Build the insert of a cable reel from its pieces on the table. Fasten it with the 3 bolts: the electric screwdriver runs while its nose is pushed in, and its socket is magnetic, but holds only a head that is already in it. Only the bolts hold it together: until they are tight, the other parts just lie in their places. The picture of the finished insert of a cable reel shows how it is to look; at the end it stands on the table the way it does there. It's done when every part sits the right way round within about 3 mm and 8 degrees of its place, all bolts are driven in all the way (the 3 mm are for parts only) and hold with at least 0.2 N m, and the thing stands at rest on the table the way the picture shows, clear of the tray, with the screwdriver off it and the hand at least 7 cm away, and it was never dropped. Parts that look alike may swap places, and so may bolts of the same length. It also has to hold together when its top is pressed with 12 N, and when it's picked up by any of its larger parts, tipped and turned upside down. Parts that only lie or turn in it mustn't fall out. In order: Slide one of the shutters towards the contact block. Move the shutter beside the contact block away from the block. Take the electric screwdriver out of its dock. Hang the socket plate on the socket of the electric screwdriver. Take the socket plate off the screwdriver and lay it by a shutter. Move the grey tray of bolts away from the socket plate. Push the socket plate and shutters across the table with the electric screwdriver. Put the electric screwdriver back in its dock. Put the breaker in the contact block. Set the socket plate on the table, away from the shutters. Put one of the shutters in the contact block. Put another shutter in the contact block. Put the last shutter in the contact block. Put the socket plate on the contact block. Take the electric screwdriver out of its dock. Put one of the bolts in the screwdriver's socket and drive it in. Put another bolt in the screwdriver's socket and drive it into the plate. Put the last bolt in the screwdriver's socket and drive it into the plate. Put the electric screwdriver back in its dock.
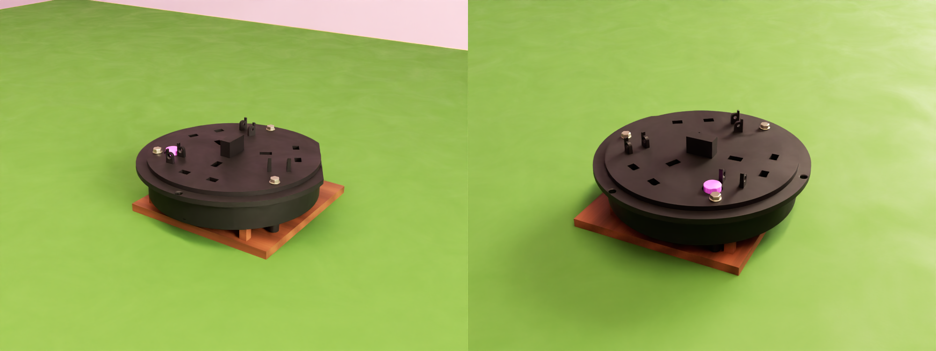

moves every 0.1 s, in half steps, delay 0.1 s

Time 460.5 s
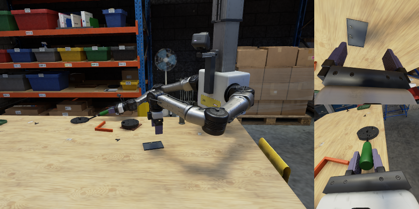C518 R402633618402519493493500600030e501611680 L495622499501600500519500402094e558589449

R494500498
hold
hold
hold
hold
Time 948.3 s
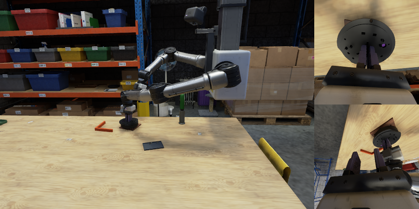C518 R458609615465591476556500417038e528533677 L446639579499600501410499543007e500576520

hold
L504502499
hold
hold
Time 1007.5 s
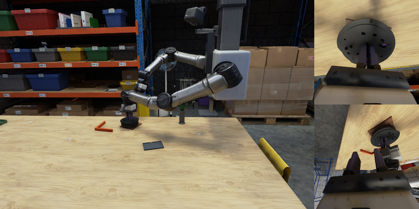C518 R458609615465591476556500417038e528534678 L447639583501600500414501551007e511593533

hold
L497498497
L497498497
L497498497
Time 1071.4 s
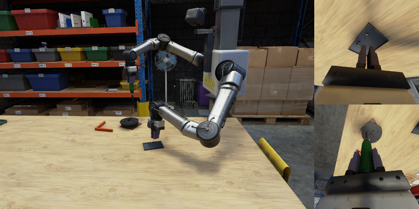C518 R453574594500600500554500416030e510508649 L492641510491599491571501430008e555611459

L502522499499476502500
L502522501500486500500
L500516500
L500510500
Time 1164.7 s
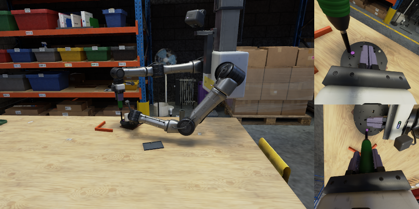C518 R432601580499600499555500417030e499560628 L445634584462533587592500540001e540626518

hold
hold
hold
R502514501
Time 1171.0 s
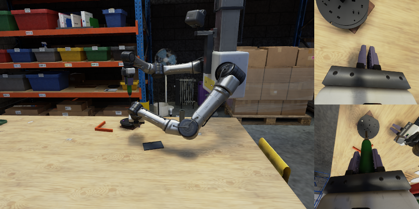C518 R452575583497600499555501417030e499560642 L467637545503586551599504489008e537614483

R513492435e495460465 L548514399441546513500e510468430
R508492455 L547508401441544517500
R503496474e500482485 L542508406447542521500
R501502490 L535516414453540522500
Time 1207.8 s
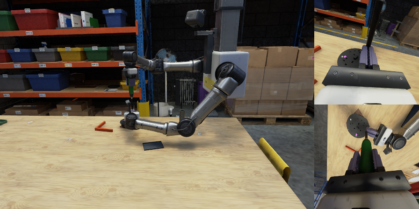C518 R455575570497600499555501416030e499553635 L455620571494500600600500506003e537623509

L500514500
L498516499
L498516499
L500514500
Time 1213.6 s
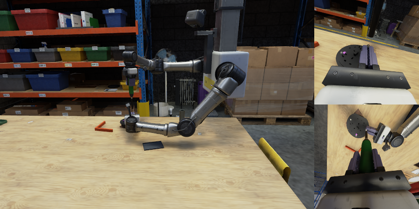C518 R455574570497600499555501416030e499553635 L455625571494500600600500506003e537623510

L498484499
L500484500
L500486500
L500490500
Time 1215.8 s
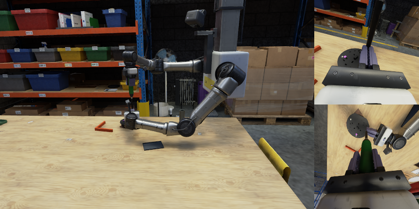C518 R455574570496600499555501416030e499553636 L454619571494500600600500506003e537623509

L503500497
L505500497
L504500499
L504498501
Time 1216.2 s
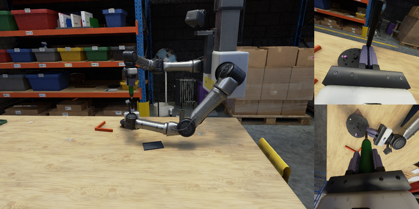C518 R455574570497600498555500416030e499553635 L455619571494501600600500506003e538623509

L501498504
L498498506
L497498505
L493498502
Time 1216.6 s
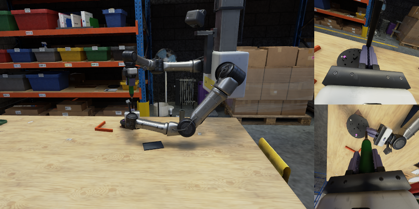C518 R455574570497600499555501416030e499553635 L455619572494500600600500506003e537623509

L494498498
L495498497
L499498498
L502498499
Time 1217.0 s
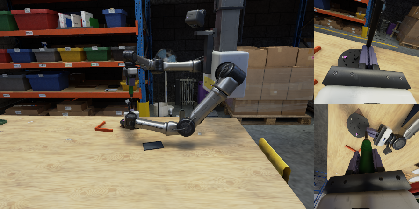C518 R455574570496600499555501416030e499553636 L454619571494500600600500506003e537623509

hold
L502496501
L500492500
L499490502
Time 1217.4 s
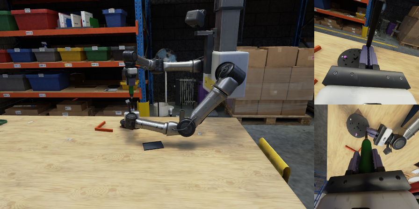C518 R455574570497600499555501416030e499553635 L455619571494501600600500506003e537623509

L498490501
hold
L498492499
L500494500
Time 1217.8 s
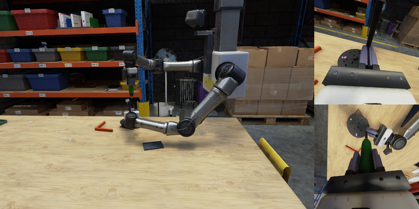C518 R455573570497600499555501416030e499553635 L455618571494501600600500506003e537623509

L500496500
L500500500
L498502499
hold
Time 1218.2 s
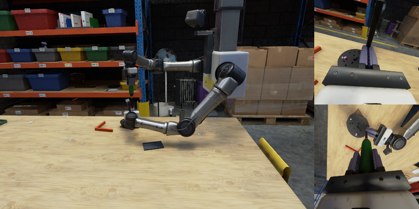C518 R455573570497600499555501416030e499553635 L455618571494501600600500506003e537623509

hold
L500498500
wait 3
L501500498
L501502498
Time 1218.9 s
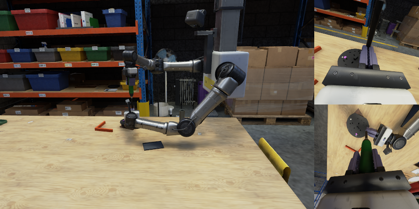C518 R455573570497600499555501416030e499553635 L455619571494501600600500506003e537623509

L500502500
L498504499
L498504499
L500504500
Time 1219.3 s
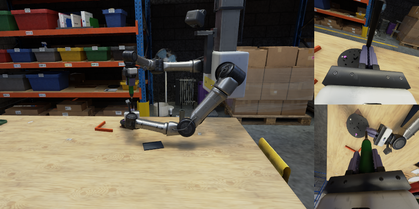C518 R455574570497600498555501416030e499553636 L455619571494500600600500506003e537623509

L500506500
L500508500
L500510500
L500514500500500500509
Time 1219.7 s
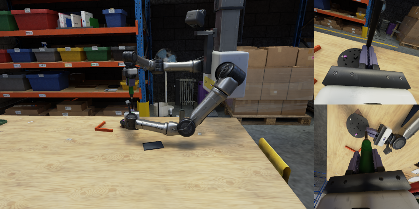C518 R455575570497600499555501416030e499553636 L455620571494500600600500506003e537623510

L502518501
R500496500 L502520501
L502518501
L500516500500500500497
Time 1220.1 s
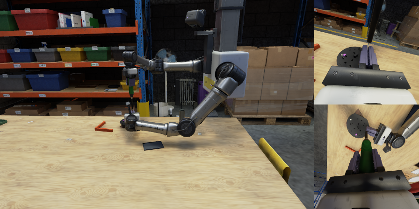C518 R455574570497600499555501416030e499553635 L455624571494500600600500506002e538624510

hold
L500496500
L500492500500500500509
hold
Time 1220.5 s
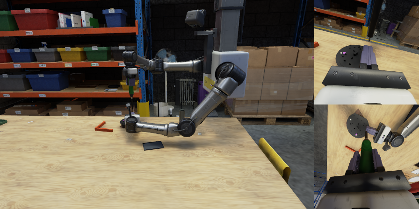C518 R455574570497600499555501416030e499553635 L455624571494500600600500506000e538624510

hold
hold
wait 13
L499500498
L500500494
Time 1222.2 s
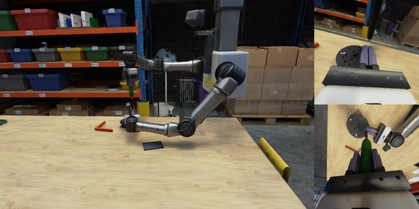C518 R455574570497600499555501416030e499553635 L455624571494500600600500506001e538624510

R500504500e500490506 L497502489498500501500
R500512500 L492506485492500500500
R498520499e500496508 L482512489484500500500
R498534499e499498510 L467520499473500499500
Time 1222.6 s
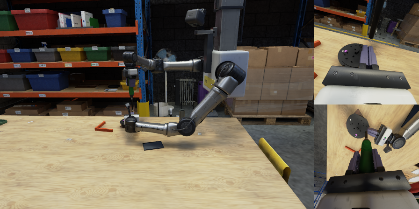C518 R455577570497600499555501416030e499552637 L453626569494506600600500506001e536621508

R498540499e501498511 L458524509466500497500
R498546499 L453526521464500496500e449456511
R498546499e501522504 L458526524468500498500
R500546500 L475524516478500498500
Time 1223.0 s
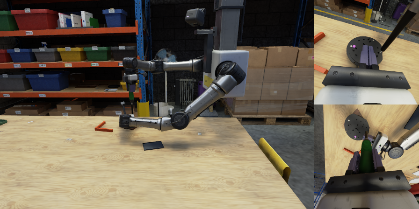C518 R454587570497600499555501416030e499556638 L444632572495530595600500505001e526612511

R500534500 L488510507489500501500
R498532499 L496510501
R501518498 L500502500
R501508498
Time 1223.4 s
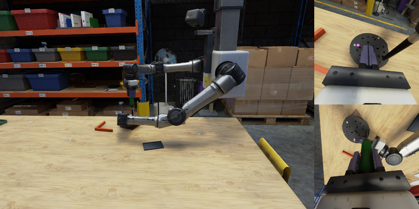C518 R454594570497600499555501416030e499559638 L443633573495534594600500505001e524609512

R500504500
hold
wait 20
R500500500 L500502500
L502504501
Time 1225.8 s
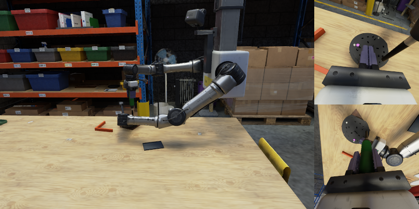C518 R454594570497600499555501416030e499559638 L443633573495534594600500505001e525609512

R500502500 L502506501
R500506500 L502510499
R500508500 L502512499
R500508500 L502514501
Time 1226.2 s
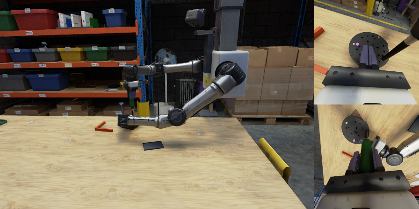C518 R454596570497600499555501416030e499560639 L443635573495534594600500505001e525610513

R499504502 L502514501
R499502502 L499510502e502508501
L499512502
hold
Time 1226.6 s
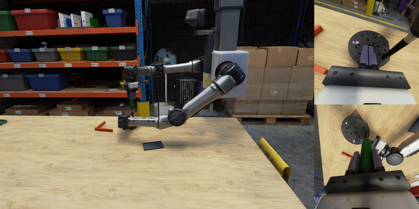C518 R454597570497600499555501416030e499561639 L443636573495533594600501505001e525610513

L506512500
R502500501
hold
hold
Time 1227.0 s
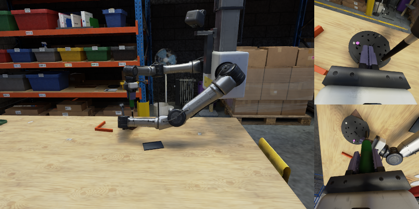C518 R454597570497600499555501416030e499561639 L443637573495533594600501505001e525611513

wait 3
R502500501
R501502498
R501506498
R502508501
R502506501e499496502
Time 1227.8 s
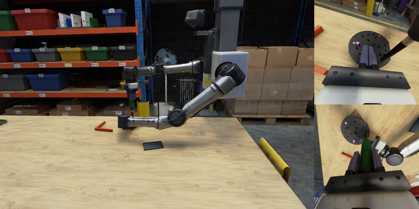C518 R454598570497600499555501416030e499562639 L443637573495533594600501505001e525611513

L504512499
hold
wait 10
R504506499
hold
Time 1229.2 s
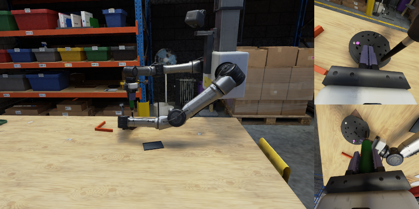C518 R454598570497600499555501416030e499561639 L443637573495533594600501505001e525611513

R506506502
hold
R503506503
hold
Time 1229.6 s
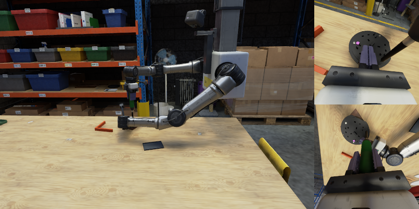C518 R454598570496600499555501416030e499561639 L443637573495533594600501505001e525611513

R501506502
R501506502
R502506501
hold
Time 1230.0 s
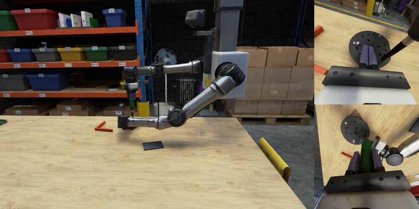C518 R454598570497600498555500416030e499561639 L443637573495533594600501505001e525611513

hold
R504506501
hold
hold
hold
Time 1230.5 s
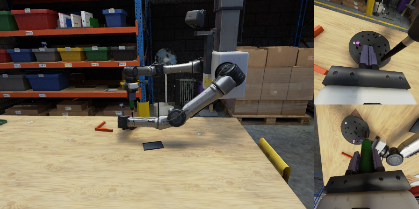C518 R454598570496600499555501416030e499561639 L443637573495533594600501505001e525611513

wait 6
R504504501
R504502501
R502496501
R502490501
R502486501
R504484501
R502486499
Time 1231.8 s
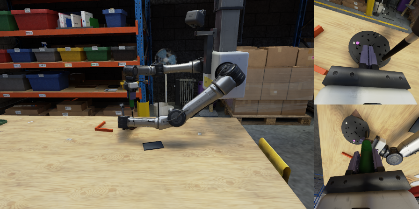C518 R454596570497600499555501416030e499560639 L443637573495533594600501505001e525611513

R502490499
hold
hold
hold
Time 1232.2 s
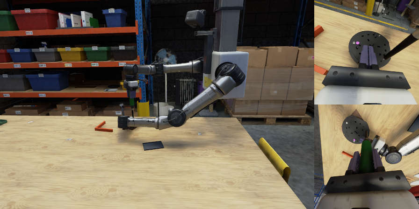C518 R455594570497600499555501416030e499559639 L443637573495533594600501505001e525611513

hold
hold
hold
hold
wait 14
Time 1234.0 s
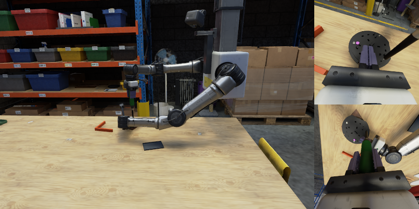C518 R455594570497600499555501416030e499559639 L443637573495533594600501505001e525611513

hold
hold
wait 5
R500502500
R501506498
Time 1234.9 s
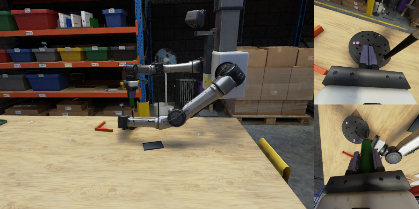C518 R454594570497600499555501416030e499559639 L443637573495533594600501505001e525611513

R501510498
R502510501
R502508501
R502506501
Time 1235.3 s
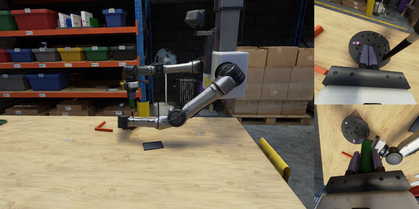C518 R454596570497600499555501416030e499560639 L443637573495533594600501505001e525611513

hold
R502502501
hold
hold
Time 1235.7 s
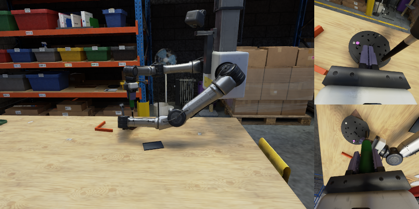C518 R454597570497600499555501416030e499561639 L443637573495533594600501505001e525611513

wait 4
R500502500
R500504500
R502508499
R502506499
hold
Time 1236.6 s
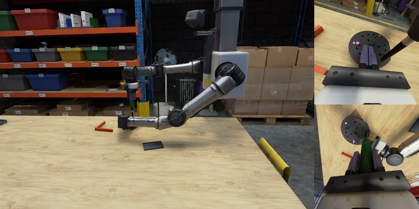C518 R454598570497600499555501416030e499561639 L443637573495533594600501505001e525611513

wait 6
R502506501
hold
hold
R502504499
R504504499
hold
hold
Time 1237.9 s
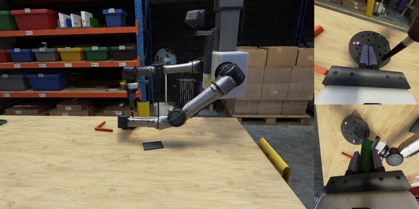C518 R454598569497600499555501416030e499561639 L443637573495533594600501505001e525611513

R504506501
hold
R503506503
R501506502
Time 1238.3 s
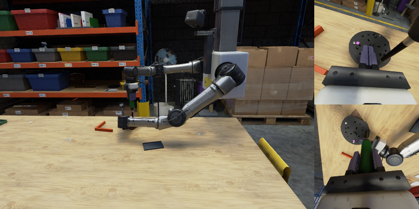C518 R454598570496600499555501416030e499561639 L443637573495533594600501505001e525611513

hold
R500506500
hold
R504504499
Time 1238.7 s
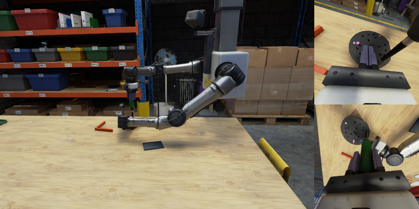C518 R454598570497600499555500416030e499561639 L443637573495533594600501505001e525611513

hold
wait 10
R504504501
R504500501
R504494501
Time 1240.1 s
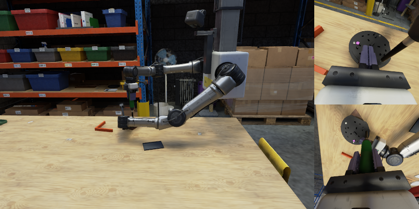C518 R454598570496600499555501416030e499561639 L443637573495533594600501505001e525611513

R502488501
R500482500
R500484500
R502488501
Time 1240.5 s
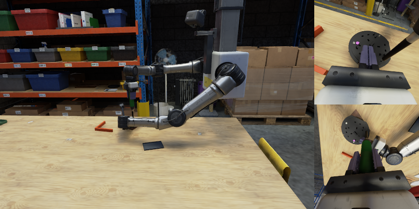C518 R454595570497600499555501416030e499560639 L443637573495533594600501505001e525611513

R502492499
hold
hold
R502500501
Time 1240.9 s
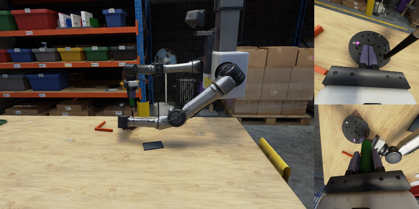C518 R454594570497600499555501416030e499559639 L443637573495533594600501505001e525611513

hold
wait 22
R502502501
R502506501
R502508501
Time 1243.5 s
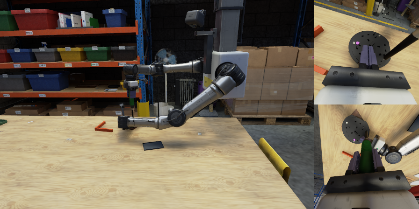C518 R454594570497600499555501416030e499560639 L443637573495533594600501505001e525611513

R502508499
R502508501
R502508501
R502506501
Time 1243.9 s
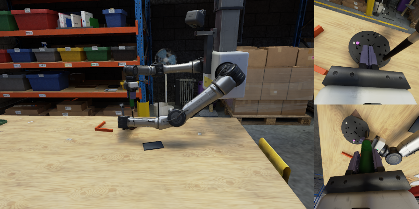C518 R455596570497600499555501416030e499561639 L443637573495533594600501505001e525611513

hold
hold
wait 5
R502500501
R502504501
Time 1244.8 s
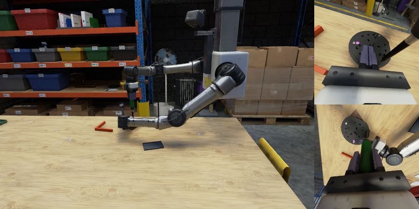C518 R455597570497600499555501416030e499561639 L443637573495533594600501505001e525611513

R502508501
R502508501
R502506501
hold
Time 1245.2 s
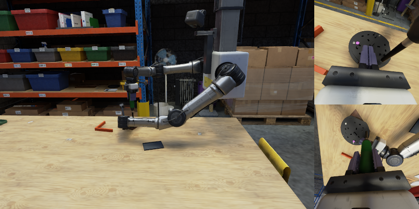C518 R455599570497600499555501416030e499562639 L443637573495533594600501505001e525611513

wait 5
R502502501
R502506501
R502510501
R502514501
